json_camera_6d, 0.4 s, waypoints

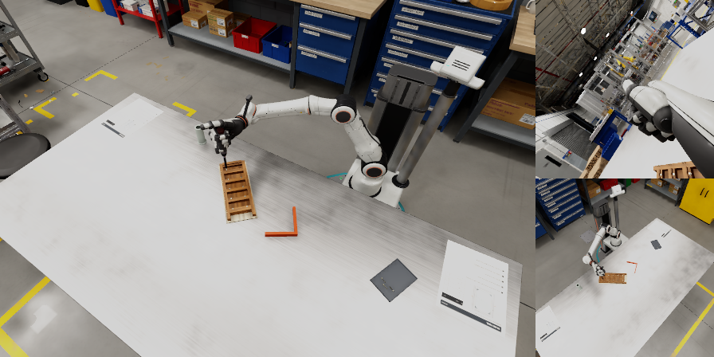R -170 -120 1150, 15 72 -68, -99 6 -15, 0, tips 79 141 111, 31 53 86, 7 51 77, -17 52 68, -40 55 87. Base. Camera 1847, 0 -63 -78
{"arm": {"position": [-0.170, -0.120, 1.150], "rotation": [0.063, -0.692, -0.719, -0.987, 0.063, -0.148], "gripper": 0.000, "thumb": [0.079, 0.141, 0.111], "index": [0.031, 0.053, 0.086], "middle": [0.007, 0.051, 0.077], "ring": [-0.017, 0.052, 0.068], "little": [-0.040, 0.055, 0.087]}, "base": [0.000, 0.000, 0.000]}

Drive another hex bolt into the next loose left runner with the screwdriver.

{"arm": {"position": [-0.170, -0.117, 1.152], "rotation": [0.065, -0.686, -0.725, -0.987, 0.064, -0.150], "gripper": 0.000, "thumb": [0.079, 0.142, 0.110], "index": [0.031, 0.057, 0.083], "middle": [0.008, 0.054, 0.078], "ring": [-0.017, 0.053, 0.067], "little": [-0.040, 0.056, 0.085]}, "base": [0.000, 0.000, 0.000]}
